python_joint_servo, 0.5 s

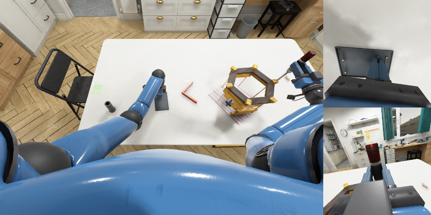R joints 61 28 79 81 -63 -70, 557 -666 344, 100 1 0, 1 -100 0, 29. L joints -22 31 56 0 -87 -70, 576 18 15, -1 0 -100, 100 -2 -1, 5. Torso joints 681. Base. Head 0 64. Camera 92 -1 826, 44 0 -90, 0 -100 0
right.servo_j([1.059, 0.495, 1.380, 1.415, -1.097, -1.227])
right.gripper.move(0.029)
left.servo_j([-0.378, 0.543, 0.971, 0.003, -1.514, -1.218])
left.gripper.move(0.005)
torso.move(0.681)
base.move(0.000, 0.000, 0.000)
head.move(0.001, 1.119)

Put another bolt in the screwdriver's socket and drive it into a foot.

right.servo_j([1.059, 0.494, 1.372, 1.422, -1.095, -1.239])
right.gripper.move(0.000)
left.servo_j([-0.373, 0.542, 0.970, 0.002, -1.514, -1.221])
left.gripper.move(0.007)
head.move(0.004, 1.119)
